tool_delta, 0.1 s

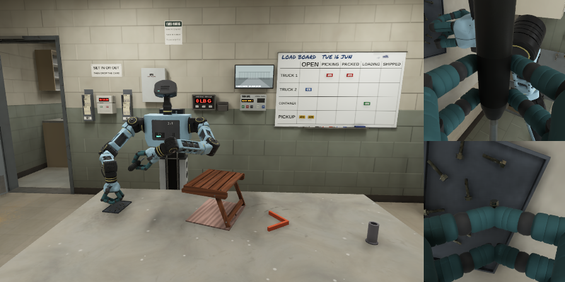R -555 607 1331, 0 100 1, -99 1 -12, 0, tips 19 -4 108, 19 5 108, -19 5 108, -19 -6 109. L -403 364 1316, -87 48 9, -49 -87 1, 22, tips 19 19 130, 19 -19 130, -19 -19 130, -19 19 130. Base. Camera 625, 0 18 98, 100 0 0

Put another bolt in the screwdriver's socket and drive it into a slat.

R481490480500500491500t500504497i500494495m500493495r500507495 L523456530504517491485t500478491i499536478m499537477r499464479 B500500500
